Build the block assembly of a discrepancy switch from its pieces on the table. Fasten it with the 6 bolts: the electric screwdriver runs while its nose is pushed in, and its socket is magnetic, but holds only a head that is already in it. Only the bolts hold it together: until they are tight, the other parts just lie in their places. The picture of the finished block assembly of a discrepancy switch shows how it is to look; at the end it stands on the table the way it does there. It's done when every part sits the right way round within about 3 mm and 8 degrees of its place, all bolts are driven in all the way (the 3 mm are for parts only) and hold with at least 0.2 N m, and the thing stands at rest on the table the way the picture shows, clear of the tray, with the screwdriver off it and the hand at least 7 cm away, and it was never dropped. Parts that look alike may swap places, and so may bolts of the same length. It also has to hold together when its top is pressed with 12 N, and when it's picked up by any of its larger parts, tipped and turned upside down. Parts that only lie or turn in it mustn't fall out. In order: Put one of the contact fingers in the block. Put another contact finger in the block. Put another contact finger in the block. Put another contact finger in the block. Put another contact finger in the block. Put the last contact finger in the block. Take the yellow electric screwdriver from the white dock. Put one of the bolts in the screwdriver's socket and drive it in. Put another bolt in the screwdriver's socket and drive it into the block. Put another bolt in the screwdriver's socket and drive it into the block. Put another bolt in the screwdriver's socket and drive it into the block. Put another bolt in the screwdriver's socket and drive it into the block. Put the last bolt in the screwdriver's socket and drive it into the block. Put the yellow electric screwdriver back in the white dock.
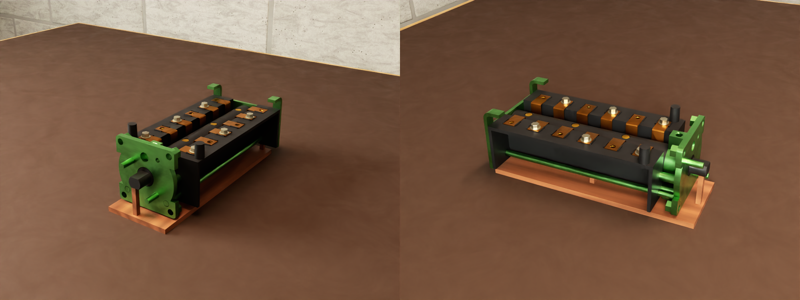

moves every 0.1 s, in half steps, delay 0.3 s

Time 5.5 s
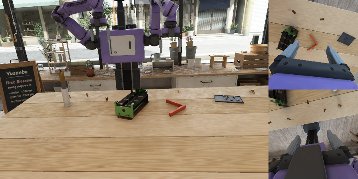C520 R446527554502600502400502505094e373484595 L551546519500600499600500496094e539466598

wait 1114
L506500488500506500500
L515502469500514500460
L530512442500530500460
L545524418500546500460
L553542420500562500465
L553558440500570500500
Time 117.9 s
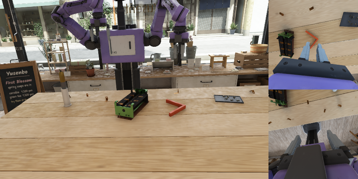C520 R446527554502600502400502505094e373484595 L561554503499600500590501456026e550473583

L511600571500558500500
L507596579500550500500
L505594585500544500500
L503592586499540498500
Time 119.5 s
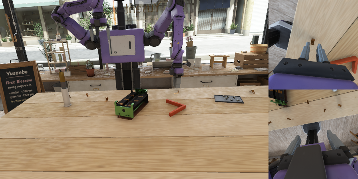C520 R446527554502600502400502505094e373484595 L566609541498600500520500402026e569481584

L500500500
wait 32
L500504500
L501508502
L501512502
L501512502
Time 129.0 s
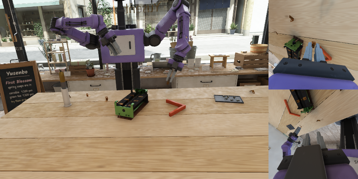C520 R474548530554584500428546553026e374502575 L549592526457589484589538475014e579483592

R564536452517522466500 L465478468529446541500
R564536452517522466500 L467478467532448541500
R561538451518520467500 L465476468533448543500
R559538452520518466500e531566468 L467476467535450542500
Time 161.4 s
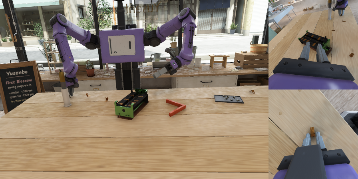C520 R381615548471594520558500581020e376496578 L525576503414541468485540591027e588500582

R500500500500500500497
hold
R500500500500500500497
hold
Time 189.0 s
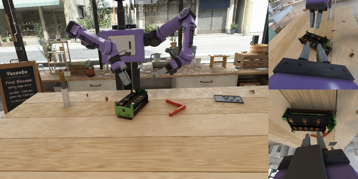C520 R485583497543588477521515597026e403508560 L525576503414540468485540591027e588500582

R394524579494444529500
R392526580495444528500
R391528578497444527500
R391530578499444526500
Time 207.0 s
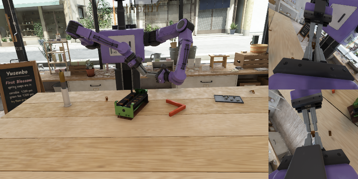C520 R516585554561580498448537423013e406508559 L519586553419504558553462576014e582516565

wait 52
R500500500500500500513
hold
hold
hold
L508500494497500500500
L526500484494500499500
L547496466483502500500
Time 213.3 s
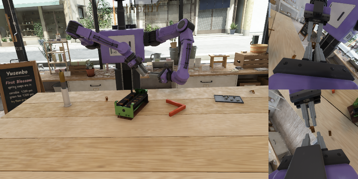C520 R516585554561580498448538423026e406508559 L524586550419507558553467578014e583516566

L563472433426524504500
L555476436426528504500
L547478439428532503500
L538480443430534501500
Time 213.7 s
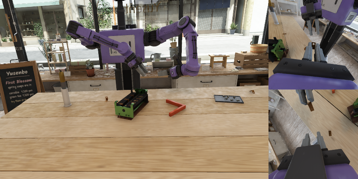C520 R516585554561580498448538423026e406508559 L538581537423530556559502580014e585513569

L532482445431538500500
L524484448433542499500
L521486450434544498500
L513488453439548497500
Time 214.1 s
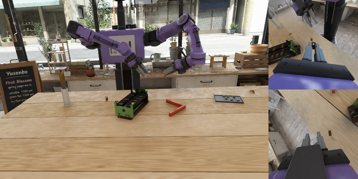C520 R516585554561580498448538423026e406508559 L546578527433553552573535559014e584509570

L510490456442550495500
L504492458445554492500
L499494461447556491500
L493494463449558490500
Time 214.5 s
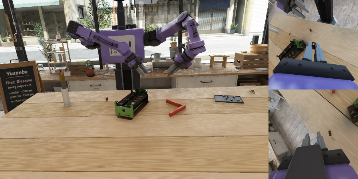C520 R516585554560580498448537423026e406508559 L550576518447573543584550520014e583506571

L488496467452560488500
L484498467456562487500
L478500469460564485500
L472502471463566482500
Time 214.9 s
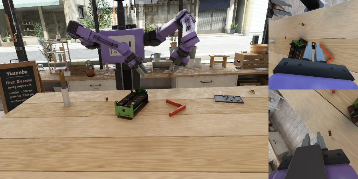C520 R516586554560580498448538423026e406508559 L550575510464588533586544474014e580503571

L466504473465566478500
L461508476468568476500e476486490
L456508480472568475500
L451512483477568472500
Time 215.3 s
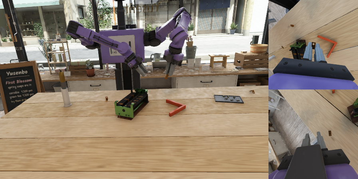C520 R516586554560580498448538423026e406508559 L546575504484597520570525433014e577499571

L445514485481568470500
L437518488484568467500
L430522491485568466500e439494473
L424526493489568464500
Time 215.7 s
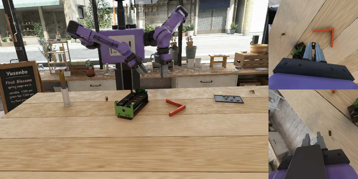C520 R516585554560580498448537423026e406508559 L538577500506600506538503408014e572497569

L416532496494566460500
L414536500496562461500
L416540504499552464500e408514468
L430540506501542470500
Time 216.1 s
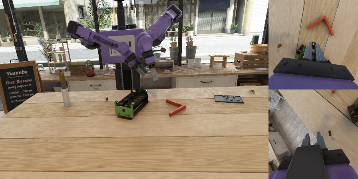C520 R516586554560580498448537423026e406508559 L526581498527596491496492400014e561495564

L446536504500528480500
L465530503501518487500
L480526502500510493500
L490520503
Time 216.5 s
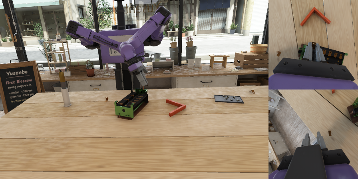C520 R516585554561580498448538423026e406508559 L511587499542588480464496407014e545497558

hold
L498502501500502500500
hold
hold
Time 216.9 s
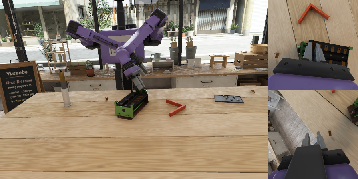C520 R516585554561580498448538423026e406508559 L508592499545586478458499409014e538500556

L500500500
hold
hold
hold
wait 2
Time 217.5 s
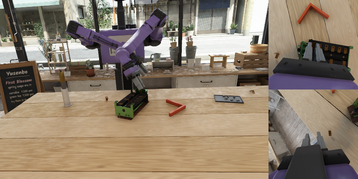C520 R516585554561580498448538423026e406508559 L508592499545586477457499410014e538500556

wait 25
L500504500501500502500
L500508500502500503500
L500512500504500505500
L500514500
L502516499504500505500
L502516499
L502514499501500504500
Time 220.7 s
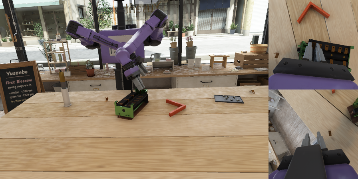C520 R516585554561580498448538423026e406508559 L508593499544587478457499410014e538500555

L500512500
L500512500501500502500
L500514500501500502500
L500514500
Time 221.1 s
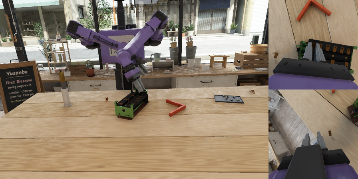C520 R516585554561580498448538423026e406508559 L508596499542589480457499409014e539502555

L500514500501500502500
L500510500
L500508500
L500506500
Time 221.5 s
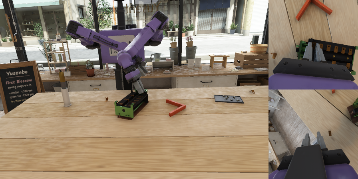C520 R516585554561580498448538423026e406508559 L508599499541589480457499409014e540503554

hold
hold
hold
hold
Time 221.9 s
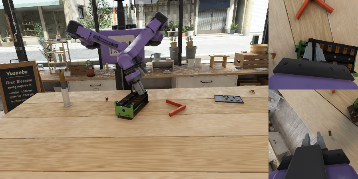C520 R516585554561580498448538423026e406508559 L508600499540589481457500409014e539504553

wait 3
L500500500500500500503
hold
hold
L500496500e509504499
L500494500
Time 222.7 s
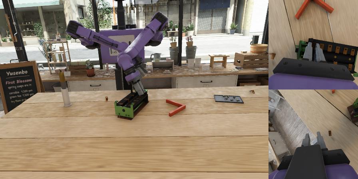C520 R516585554561580498448538423026e406508559 L508601499540589481457499409014e539504553

L500488500
L500482500500500500510
L498470501
L497460502
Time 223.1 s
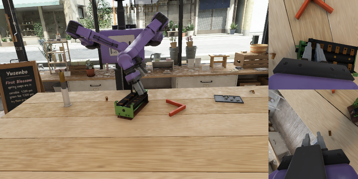C520 R516585554561580498448538423026e406508559 L508600499540589480457499409017e540505553

L497452502
L497452502
L498456501
L498466501
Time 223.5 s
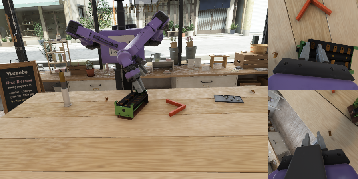C520 R516585554561580498448538423026e406508559 L508596499540589480457499410027e541502555

L498478501
hold
hold
hold
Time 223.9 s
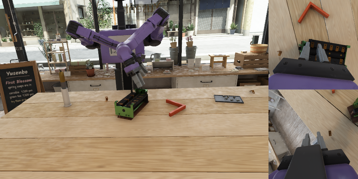C520 R516585554561580498448538423026e406508559 L507588499540589480457499410027e542498557

hold
L500500500
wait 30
R496494501 L500496500
R486480501 L502490499
R466470497504504502500 L506480501
R435472485510512510500 L513470505
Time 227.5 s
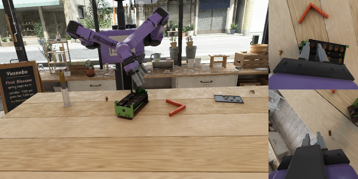C520 R516585554561580498448538423026e406508559 L507586499540589480457499409027e541497557

R409486469518524519500 L527464510499500498500e531482515
R394502455524532527500 L541466512
R388516447527538530500 L553472516498500497500
R389528445526542533500e465484520 L562478517
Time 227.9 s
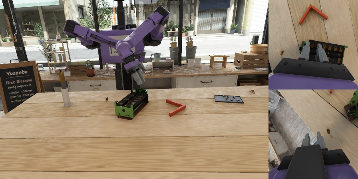C520 R511581553559581498446538425026e400506561 L508584499540589481457499410027e543496558

R387534446522544534500 L564484518499500496500
R389538445520546535500 L566488517499500496500
R389540445518546536500 L563492516
R390544443517548534500 L555496515498498497500
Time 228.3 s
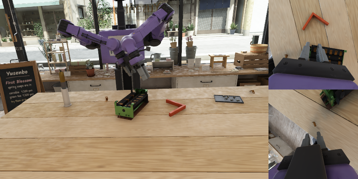C520 R492583544545589500426537444026e390505564 L516578502541589479457499410027e550492562

R393548444515548534500 L547498513
R397554446509546533500 L539498509498500497500e529500513
R406558452508542531500 L533500508
R421556458504536526500 L527500507500500497500
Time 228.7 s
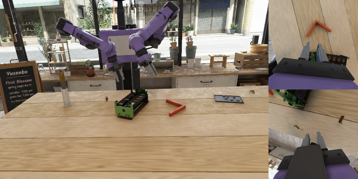C520 R472590534526597501407525472026e388503566 L528577505543588478457499410027e559490567

R442550468502528520500 L523500505
R459544478501518514500 L519500506
R475536486500512510500 L516500506499500498500
R487528492e514506492 L513500505
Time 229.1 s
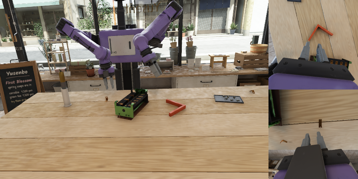C520 R457599527510599502401511496026e390504565 L533576506544587477457498410027e564489570

R495520496 L510500503
hold
hold
R498500501 L500498500
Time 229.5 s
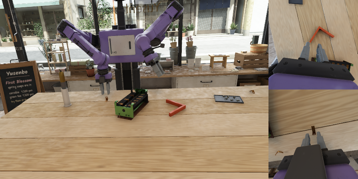C520 R449607522502600502400502507026e392506563 L537577507545586477457499410027e566489571

hold
hold
hold
hold
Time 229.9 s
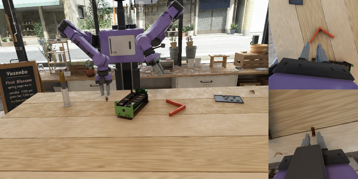C520 R449608522502600502400501508026e393506563 L538577508545586477457499410027e566489571

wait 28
R500504500
R501508502
R503514500
R503514500
R501514502
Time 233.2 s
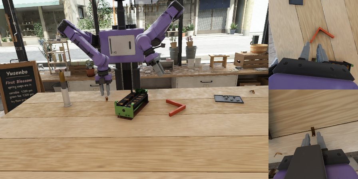C520 R449608522502600502400501507026e393506563 L538576508545586477457499410027e566489571

R501514502
R500514503
R500512500
R500508500
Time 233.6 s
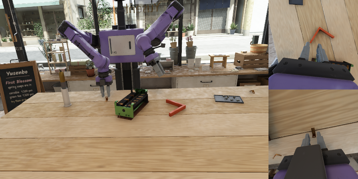C520 R449611522502600502400501508026e393508562 L538576507545586477457499410027e566489571

R500506500
R500504500
hold
R500502500
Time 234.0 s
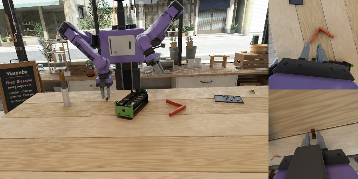C520 R450613523501600502400501508026e394509562 L538576508545586477457499410027e566489571

R500500500500500500497
hold
R500500500500500500497
hold
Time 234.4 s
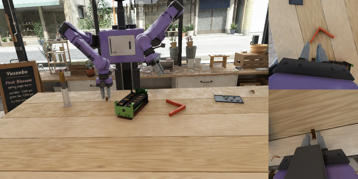C520 R450614523502600502400501508026e394509561 L538576508545586477457499410027e566489571

R500500500500500500497
hold
R500500500500500500497
hold
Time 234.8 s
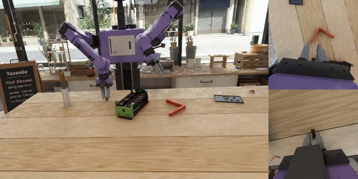C520 R450614523502600502400501508017e394509561 L538576508545586477457499410027e566489571

R500500500500500500497
hold
hold
hold
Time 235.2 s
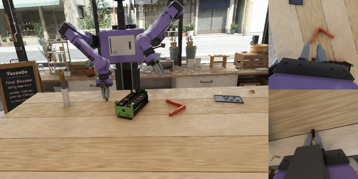C520 R449614523502600502400501508013e394509561 L538576508545586477457499410027e566489571

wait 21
R498498501 L498500501
R498484501499502498500 L487492502500500507500
R497464500499506498500 L468482503500498517500
R495432496497518490500 L436468504502498533500e521502512
R490406493498532480500 L409458507502498548500
R485394489498546470500 L387452507503498559500
R481394487500554463500 L377448507503496566500e533518505
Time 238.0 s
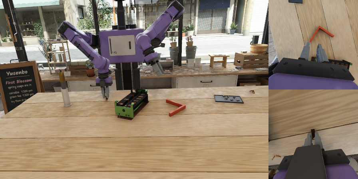C520 R449611523502600501400502509013e393508562 L536575508542588478458497409027e567489572

R479400485502558459500 L373448505506496570500
R481404484506558457500 L373448505509496570500
R482408486510556456500e423510560 L373446505510498569500
R481410487515556455500 L373446508512498568500
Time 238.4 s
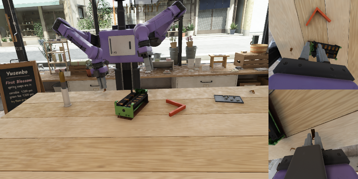C520 R447594521517598497407517532013e380503571 L518567509512597479462485409027e571490574

R478414486518554453500 L373444508513498569500e511540477
R478418484521552453500 L373446508515498568500
R478418484523550454500 L374446507517498569500
R480418482525548452500 L376446505518500566500
